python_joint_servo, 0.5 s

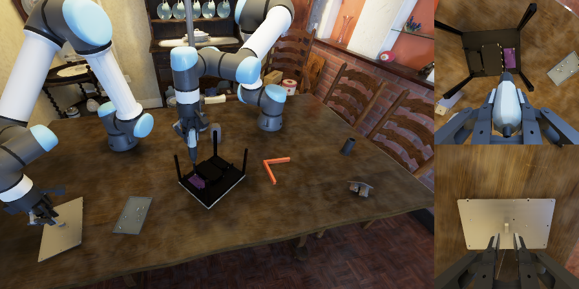R joints -36 10 122 130 87 40, 514 -569 834, -1 7 -100, 97 25 1, 24. L joints 43 12 94 108 91 -107, 386 -68 998, 4 -2 -100, 50 -87 3, 32. Camera 957 -89 1446, -74 15 -66, 20 98 0
right.servo_j([-0.630, 0.179, 2.130, 2.267, 1.522, 0.690])
right.gripper.move(0.024)
left.servo_j([0.758, 0.204, 1.640, 1.882, 1.588, -1.860])
left.gripper.move(0.032)

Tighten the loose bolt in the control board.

left.servo_j([0.757, 0.210, 1.657, 1.906, 1.588, -1.862])
left.gripper.move(0.023)
